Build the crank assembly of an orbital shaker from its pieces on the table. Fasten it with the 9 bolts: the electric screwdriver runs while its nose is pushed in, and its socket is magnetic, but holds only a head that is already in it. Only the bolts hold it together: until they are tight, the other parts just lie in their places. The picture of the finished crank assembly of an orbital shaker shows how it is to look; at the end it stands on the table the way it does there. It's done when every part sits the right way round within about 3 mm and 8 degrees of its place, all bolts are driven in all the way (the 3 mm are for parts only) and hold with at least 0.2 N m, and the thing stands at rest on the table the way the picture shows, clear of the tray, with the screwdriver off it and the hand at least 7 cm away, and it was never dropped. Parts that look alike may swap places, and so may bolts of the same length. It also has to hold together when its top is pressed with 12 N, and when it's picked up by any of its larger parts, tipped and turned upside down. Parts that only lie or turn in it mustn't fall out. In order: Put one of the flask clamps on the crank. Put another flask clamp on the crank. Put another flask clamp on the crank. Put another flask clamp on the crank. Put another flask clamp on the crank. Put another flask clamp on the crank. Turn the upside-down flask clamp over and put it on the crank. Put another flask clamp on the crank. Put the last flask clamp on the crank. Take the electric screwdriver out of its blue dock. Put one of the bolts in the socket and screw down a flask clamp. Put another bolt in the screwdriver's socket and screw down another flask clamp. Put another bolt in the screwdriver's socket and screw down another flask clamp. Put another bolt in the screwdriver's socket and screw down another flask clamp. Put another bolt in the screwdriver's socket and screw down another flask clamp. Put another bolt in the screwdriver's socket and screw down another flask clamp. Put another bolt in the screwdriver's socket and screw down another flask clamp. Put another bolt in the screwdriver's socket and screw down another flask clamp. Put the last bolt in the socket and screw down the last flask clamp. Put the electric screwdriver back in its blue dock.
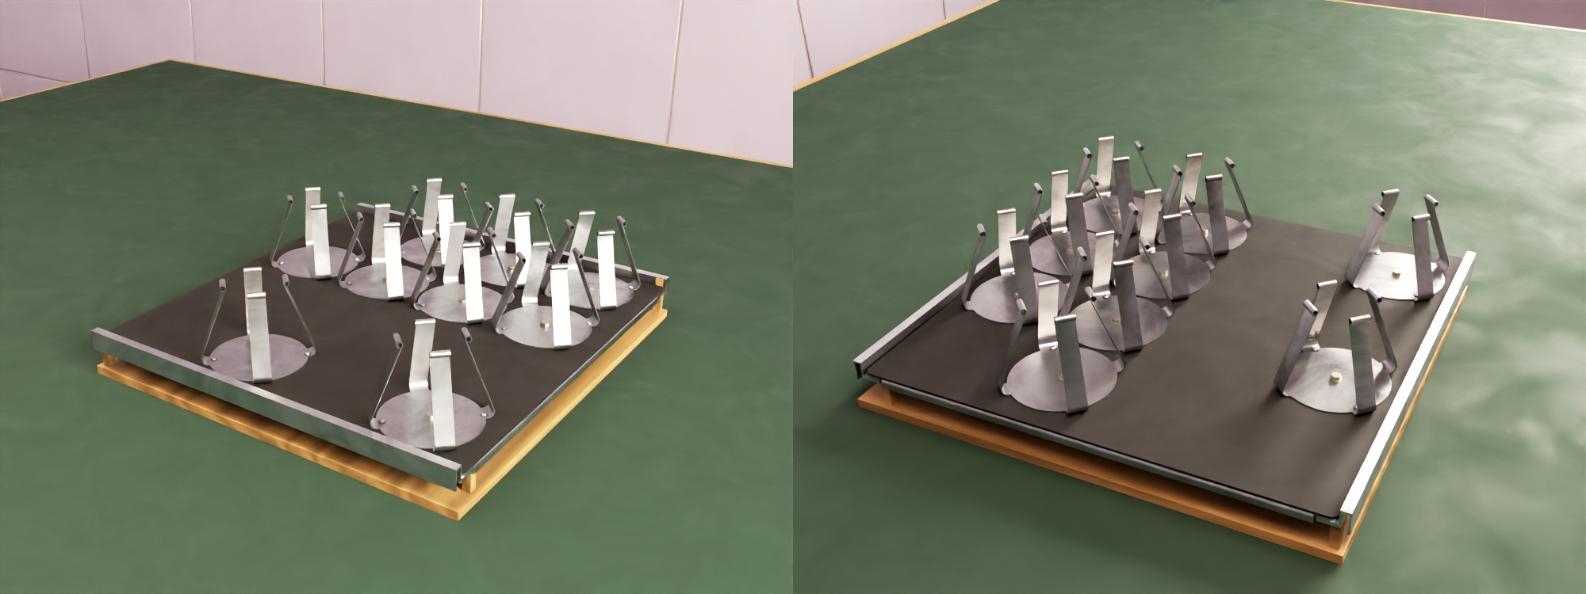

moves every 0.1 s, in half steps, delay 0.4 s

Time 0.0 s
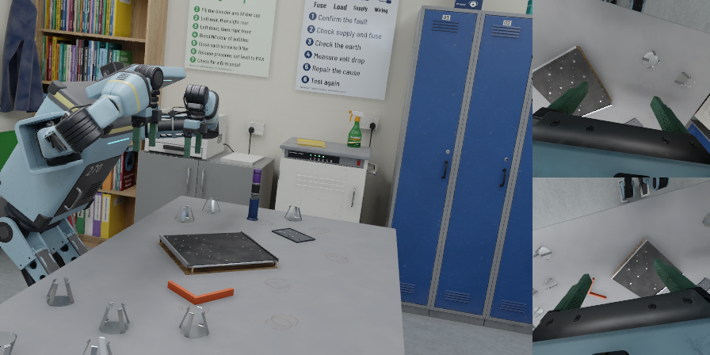C512 R418585692501600500520500598110e387566632 L448599765500600501520499598110e453578833

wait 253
L502502504500498500500
L503506512500490500500e498496518
L505516527500478500494e493490540
L510528550500464500500e486484569
L514538566500450500493e475476592
L515546578500440500500e464472601
L516552584500434500495e458480602
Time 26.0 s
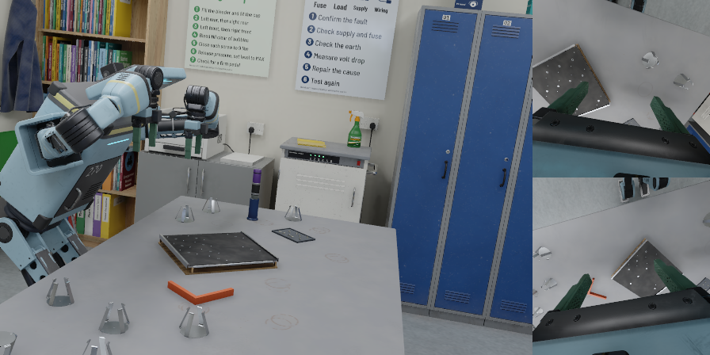C512 R418585692501600500520500598110e387566632 L448600767500600501515499599110e452578835

L516554586500434500500
L518554587500434500494
L518558589500434502500
L520552589500432500495e449526579
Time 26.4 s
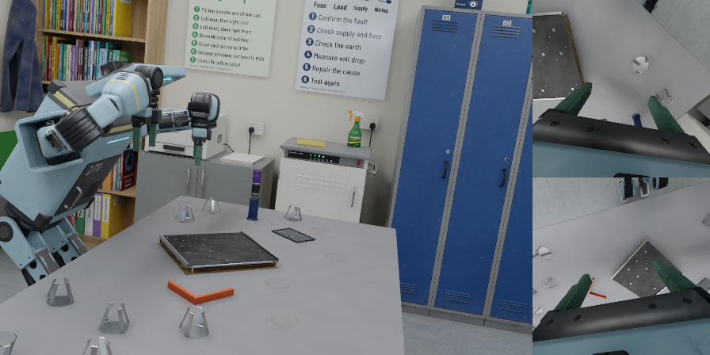C512 R418585692501600500520500598110e386565632 L451609781500600501476499597094e447573852

L518552587500434500500
L518552587500434500494
L516554590500432500500
L514554590500434500495
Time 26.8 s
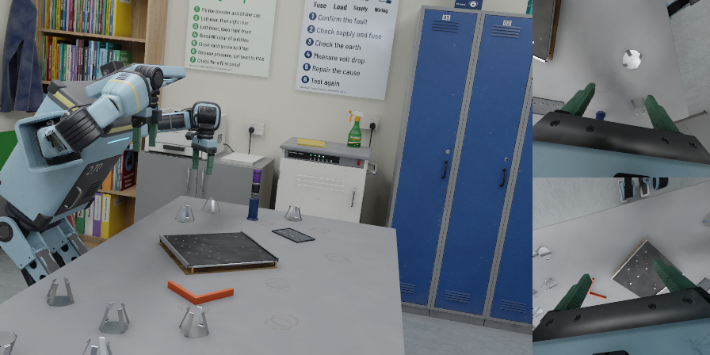C512 R419585692501600500520500598110e386566632 L455621800499600501432499573083e438577871

L514554588502434500500
L515550582502436500496
L517544577500442498500
L519534565500452498500
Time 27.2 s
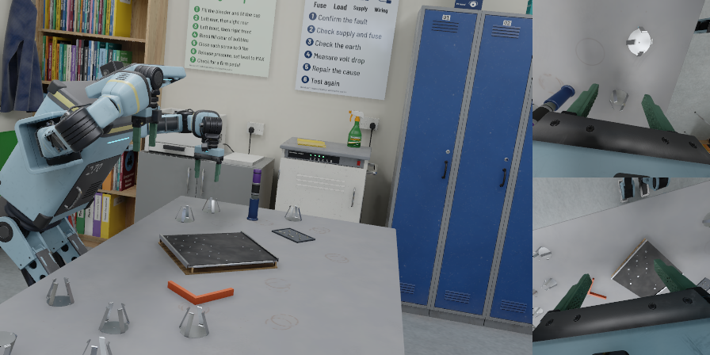C512 R419585692501600500520500598110e386566632 L458632820499600500405499530072e426583886

L513524544500466500500
L507514525502482500500
L503506510502492500500
L500502502500498500503
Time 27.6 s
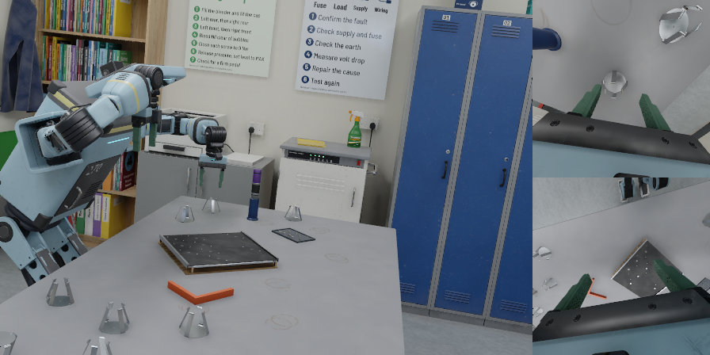C512 R418585692501600500520500598110e386566632 L462643837500600500401500485068e414588895

hold
L500500500500500500495
hold
hold
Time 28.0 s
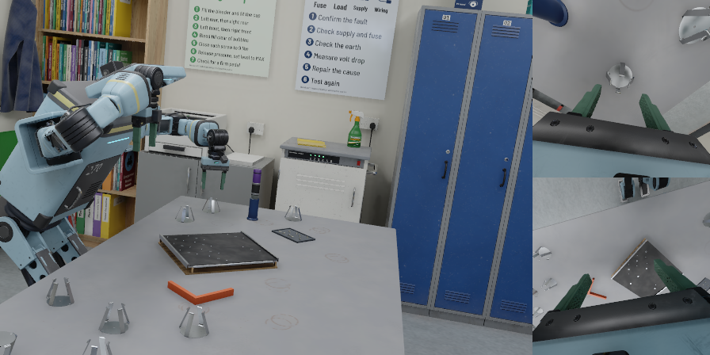C512 R418585692501600500520500598110e386566632 L463645842499600501404499472068e411589897

hold
hold
hold
hold
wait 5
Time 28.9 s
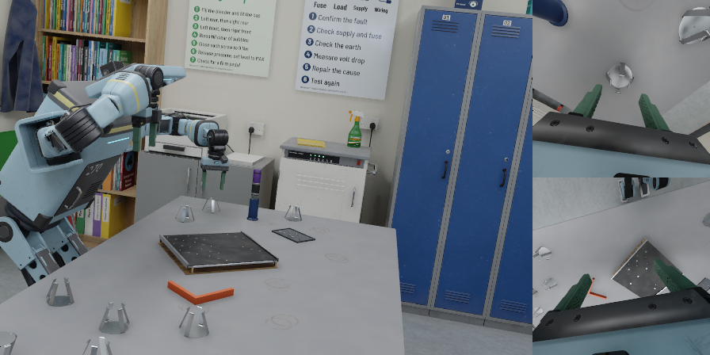C512 R418585692501600500520500598110e386566632 L463645842499600501404499473066e411589897

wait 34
L500506498
L502514498
L504522502500498500500
L502530504500496500500
L500536504
L500536502500498498500
L500532500
L500524500
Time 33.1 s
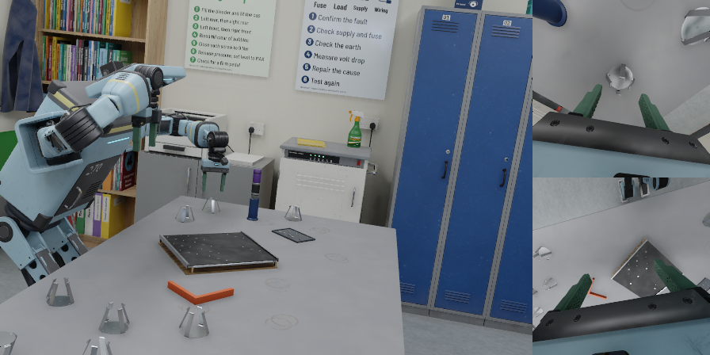C512 R418585692501600500520500598110e386566632 L464648841499600501404499472066e411589897

L500516500
L502508500
Le502492498
Re502502500
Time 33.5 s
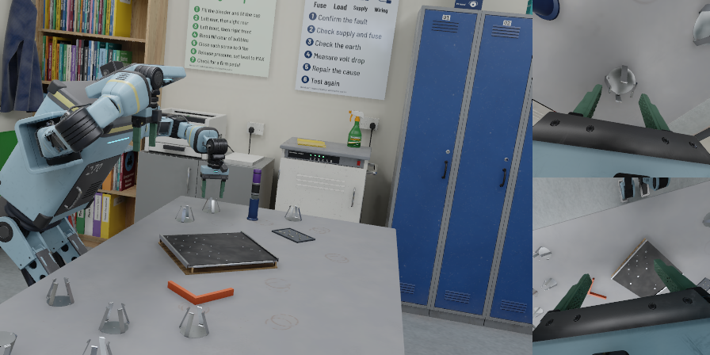C512 R418585692501600500520500598110e386566632 L464655842500600501405500470066e411591897

L500500500
hold
hold
hold
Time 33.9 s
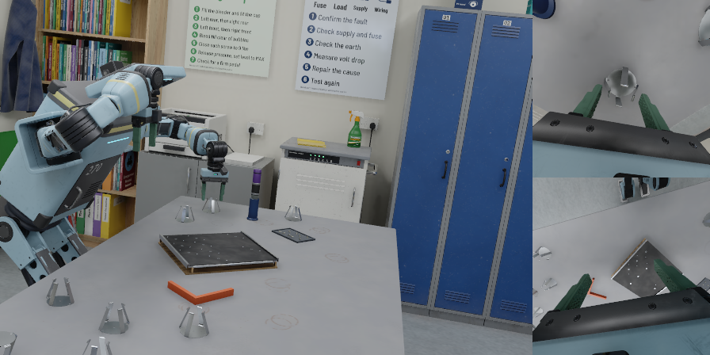C512 R418584692501600500520500598110e386565632 L464658842500600501405500470066e412591897

hold
hold
hold
hold
hold
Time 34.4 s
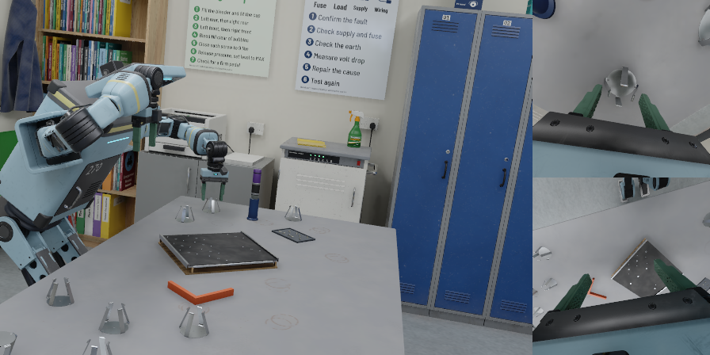C512 R418585692501600500520500598110e387566632 L464658842500600501405500470066e412591897

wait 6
L500500500500500500460
L500500500500500500460
L500500500500500500460
L500500500500500500460
L500500500500500500490
L500500500500500500490
L500496500500500500490
L500488500
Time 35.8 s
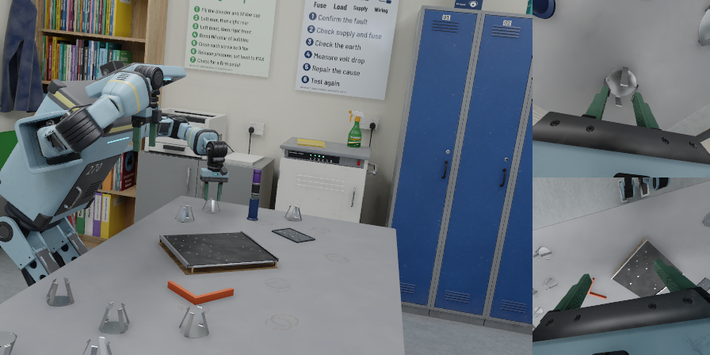C512 R418585692501600500520500598110e387566632 L464658842500600501405500470043e412591897

L500476498
L500458498
L500442500
L502432500
L503430494
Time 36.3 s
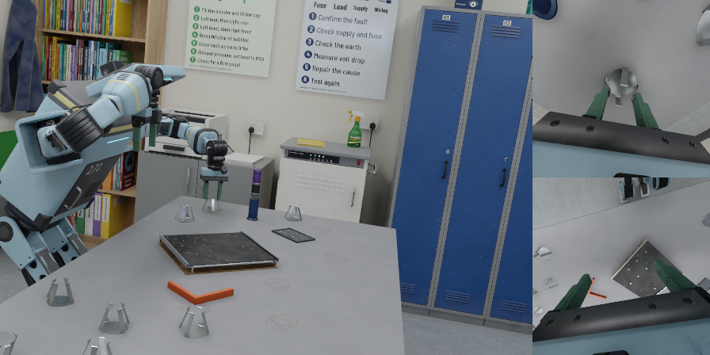C512 R418585692501600500520500598110e387566632 L464656842500600501405500470042e411591897

L504436482500502502500e517478490
L508448465500506502500
L515468441500512500500
L521484422500514500500
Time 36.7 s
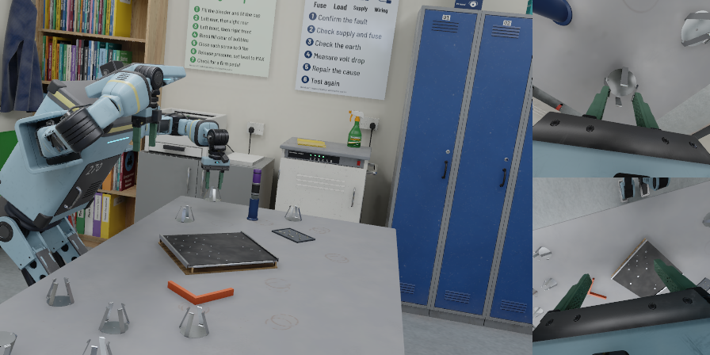C512 R418585692501600500520500598110e387566632 L464643842500600501405500470042e411589897

L527492408500516500500e571488444
L527498403500518500500
L530502401500518498500
L534502397500518500500
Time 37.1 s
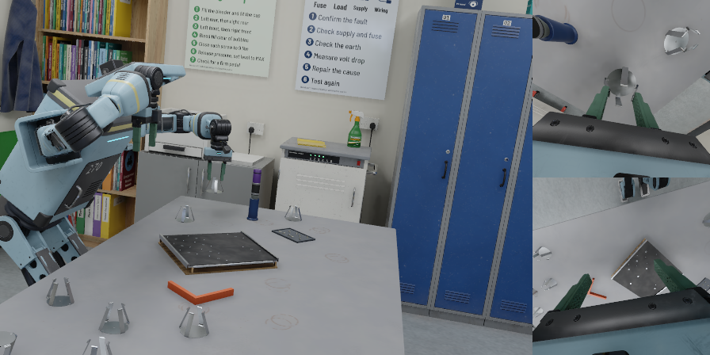C512 R418585692501600500520500598110e386565632 L466634834499600500403500475042e417585893

L536500395498518500500e564492415
L537500394498518500500
L536498395500518498500
L536496397500518498500
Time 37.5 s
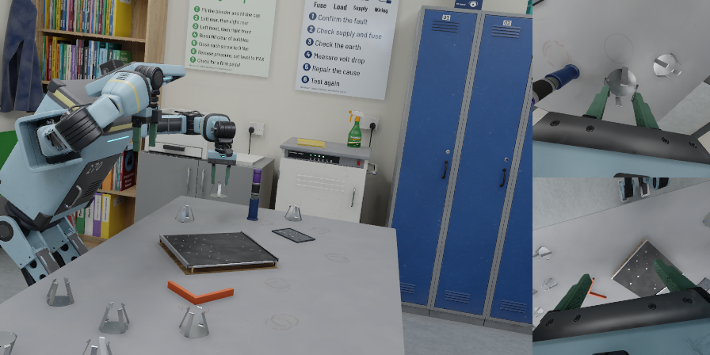C512 R418585692501600500520500598110e386565632 L473633811500600501401500489042e433584879

L532502401498518500500
L529504403498518500500
L528504401500518498500
L528502399500518498500
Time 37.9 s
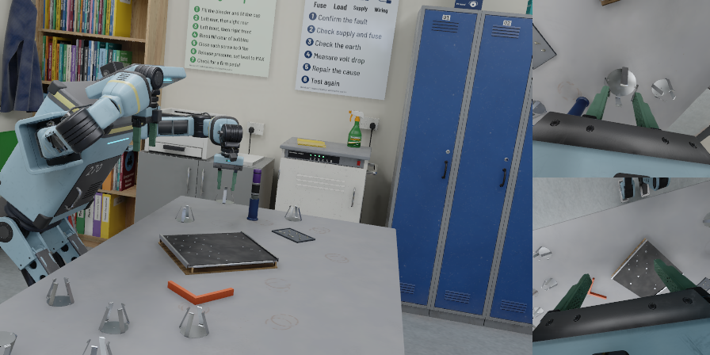C512 R418584692501600500520500598110e387566632 L481633789499600501400499503042e446583859

L530498401500520498500
L529496407498518500500
L530496415498516500500
L527498427500514498500
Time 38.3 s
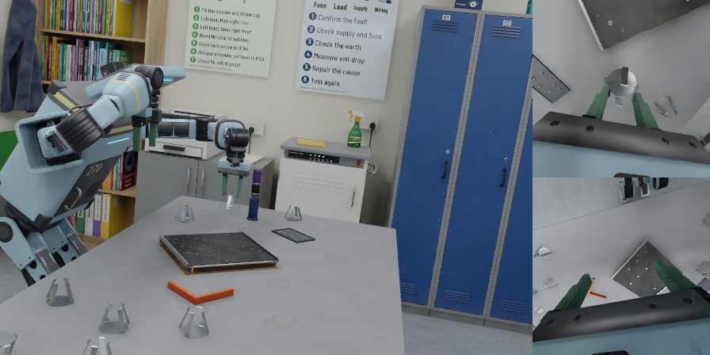C512 R419585692501600500520500598110e387566632 L486634770499600501401499514042e452583838

L518500448500510498500
L512502469
L507502489
hold
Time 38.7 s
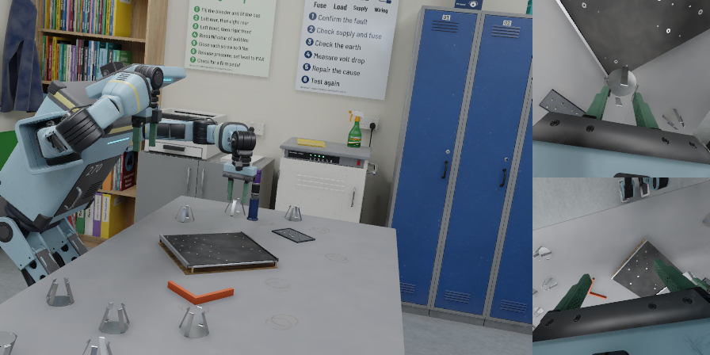C512 R418585692501600500520500598110e387566632 L492633749498600500404498527042e453583814

L500500500500502500500
hold
hold
hold
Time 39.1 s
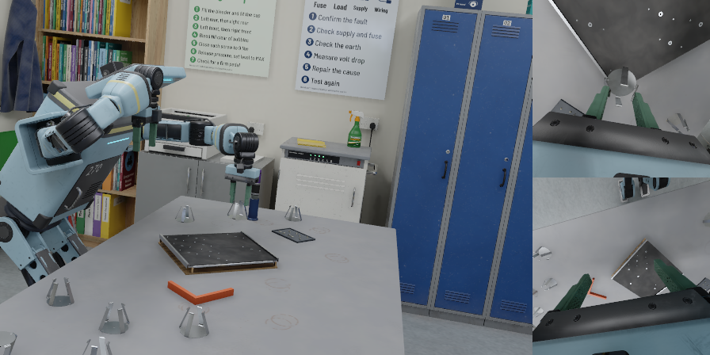C512 R418585692501600500520500598110e387566632 L495633741499600500405499531042e451583803

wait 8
L500506498
L500516496
L501528494
L501538494
L502546496
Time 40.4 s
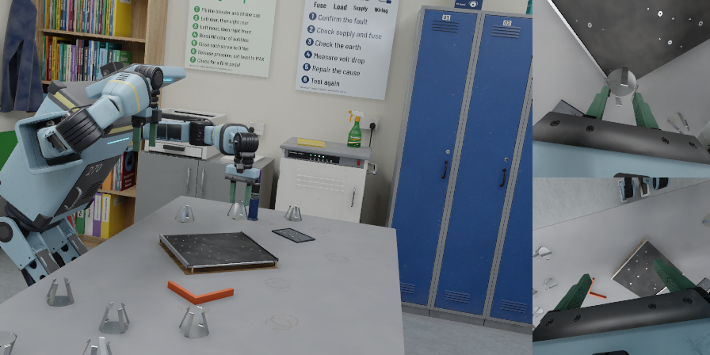C512 R418585692501600500520500598110e387566632 L495633741499600501405499532042e451583803

L502548498
L500540500
L498532500
L500520500
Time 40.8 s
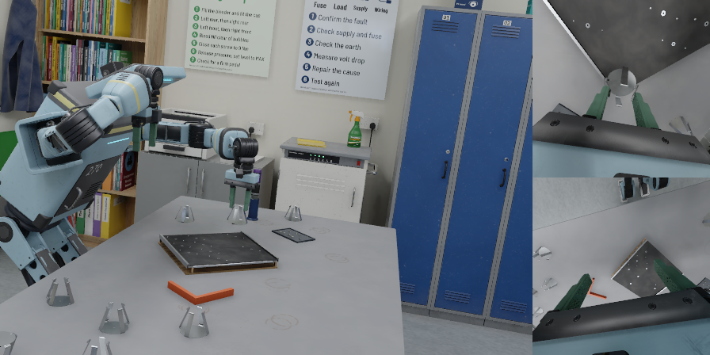C512 R418585692501600500520500598110e387566632 L495639740499600501405499532042e451586802

L500510500
hold
L500500500
hold
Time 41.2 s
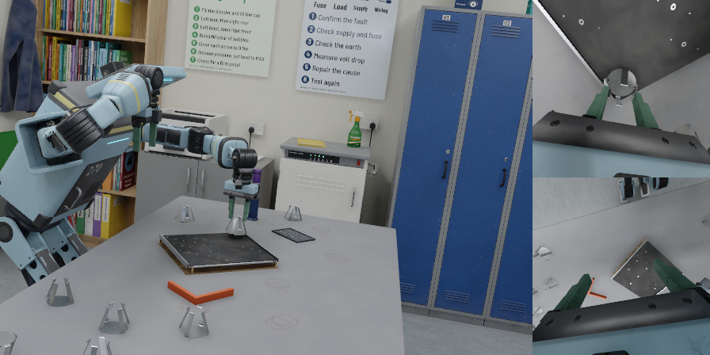C512 R418585692501600500520500598110e387566632 L495648740499600501405499532042e450590802

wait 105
L498502500
L498506500
L498508500
L500506500
L500504500
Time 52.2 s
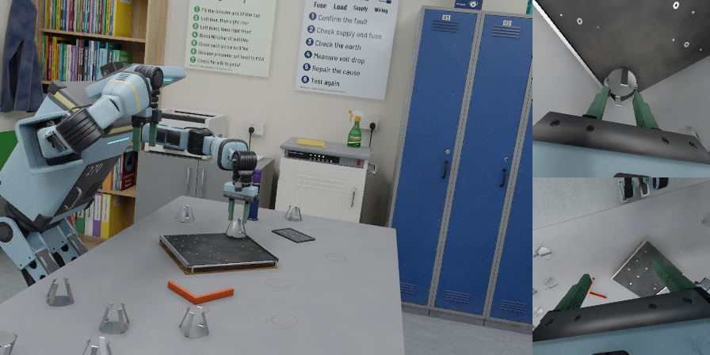C512 R418585692501600500520500598110e387566632 L495649740499600501405499532042e450591802

L502504500
L500506500
hold
L500506500500500500500
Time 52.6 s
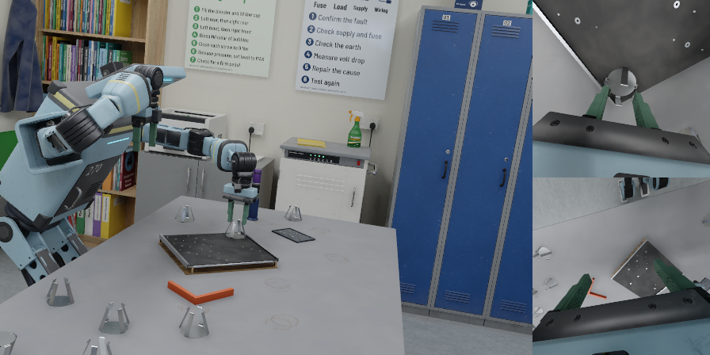C512 R418585692501600500520500598110e387566632 L495650740499600501405499532042e450592802

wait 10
L502504500
hold
L500504502
L496504502
hold
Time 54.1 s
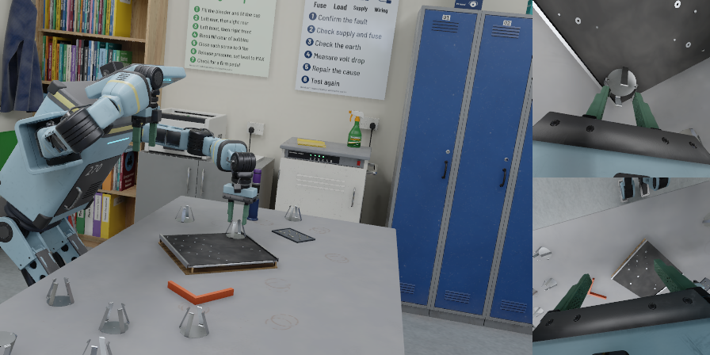C512 R418584692501600500520500598110e387566632 L495650740500600500405500532042e451592802

L498504500
L500504498
hold
L502504498
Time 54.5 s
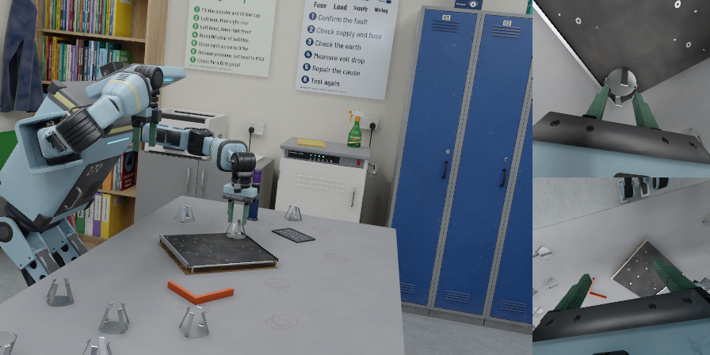C512 R418585692501600500520500598110e387566632 L495650740500600500405500532042e451592803

L502506498
L500506500
hold
L498506500
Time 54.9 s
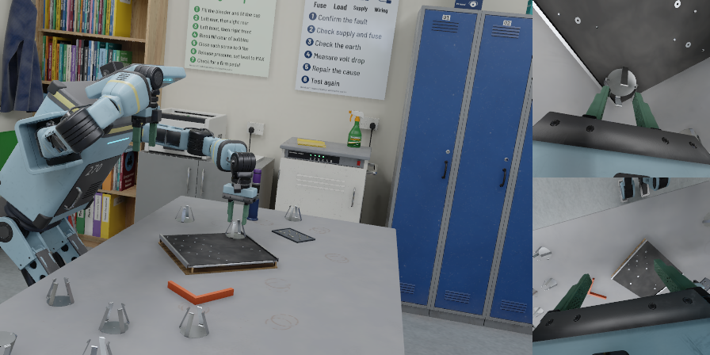C512 R418584692501600500520500598110e387566632 L495650740500600501405500532042e450592802

hold
hold
hold
hold
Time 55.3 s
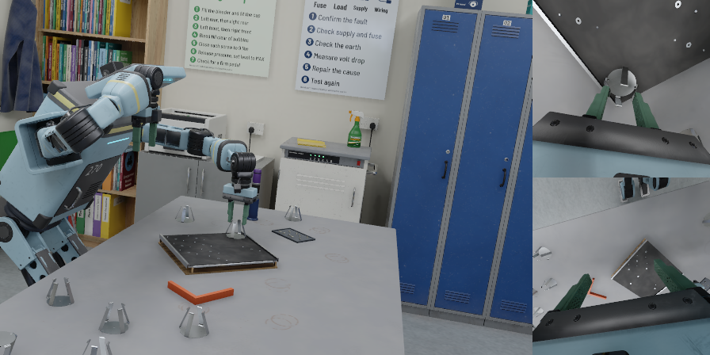C512 R418584692501600500520500598110e387566632 L495650740500600500405500532042e451592802

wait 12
L500504500
L500504502
L498504502
hold
L496504500
hold
L498504498
L500504500
hold
L500504502
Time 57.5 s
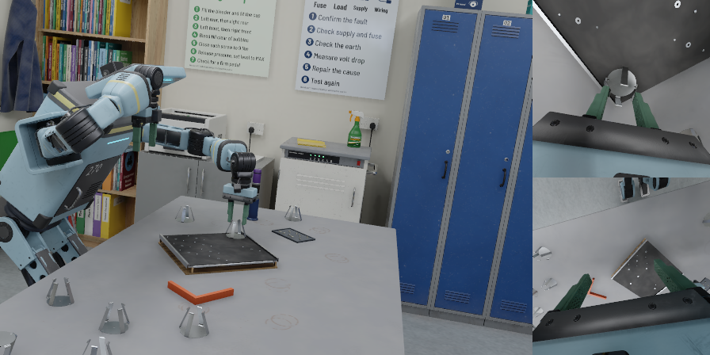C512 R418585692501600500520500598110e387566632 L495650740500600500405500532042e451592802

hold
L498504502
hold
hold
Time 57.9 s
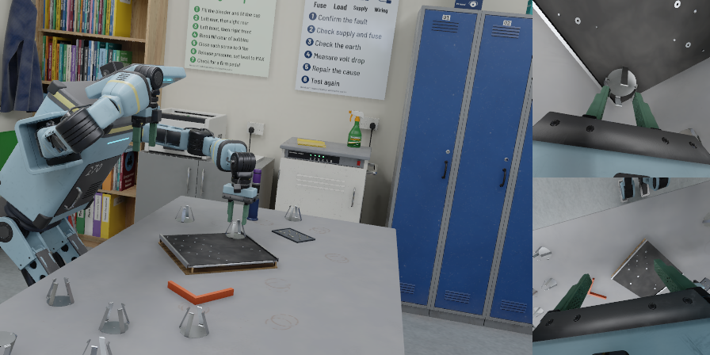C512 R418584692501600500520500598110e387566632 L495650740500600501405500532042e451592802

L500504500
hold
hold
hold
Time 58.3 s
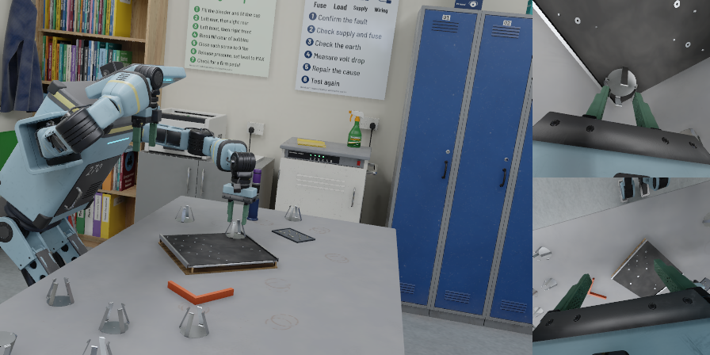C512 R418585692501600500520500598110e387566632 L494650740500600500405500532042e451592803

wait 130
L498502500
hold
L500500500
L500498500
L502496500
L502494500
L502496500
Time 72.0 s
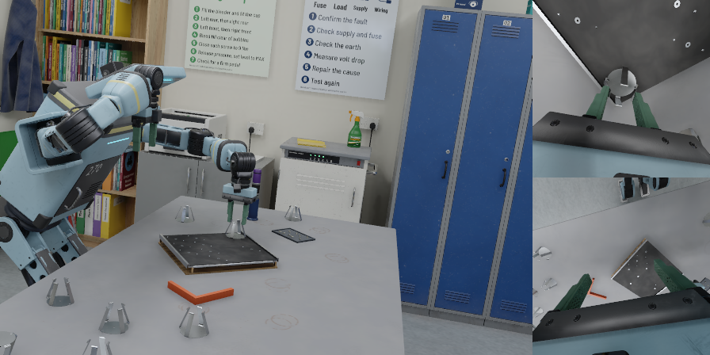C512 R418585692501600500520500598110e387566632 L494650740500600500405500532042e451592803

hold
hold
hold
hold
